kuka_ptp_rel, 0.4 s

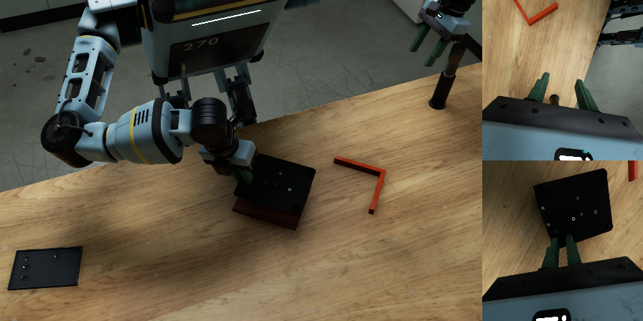R joints 99 32 -64 107 -97 90 -68, 489 -77 124, 1 33 -94, 68 69 25, 15. L joints 96 95 -49 115 -64 96 -61, 365 436 228, 0 -31 -95, -100 -7 2, 50. Torso joints 358. Camera 1156 -321 1022, -61 22 -77, 35 94 -1

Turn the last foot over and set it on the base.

R: PTP_REL {A1 5.80, A2 -5.36, A3 -8.09, A4 -4.63, A5 -3.08, A6 8.94, A7 -7.70}
R: GRIP(8.7)
L: PTP_REL {A1 -0.66, A2 3.40, A3 2.86, A4 -5.18, A5 -12.28, A6 8.32, A7 -9.17}
L: GRIP(55.3)
